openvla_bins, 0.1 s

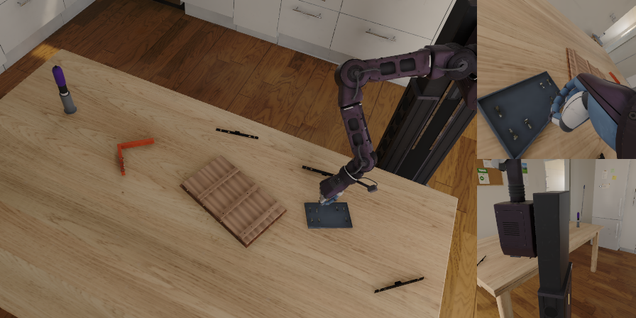R 295 147 1399, -6 61 79, -93 26 -27, 0, tips 15 34 90, 16 45 91, 6 38 53, -8 36 47, -18 35 43. Base. Camera 1208, 6 -62 -79

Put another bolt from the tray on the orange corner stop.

129 123 123 128 128 128 0 128 128 128 128 128 128 128 128 128 128 128 128 128 128 128 128 128 128
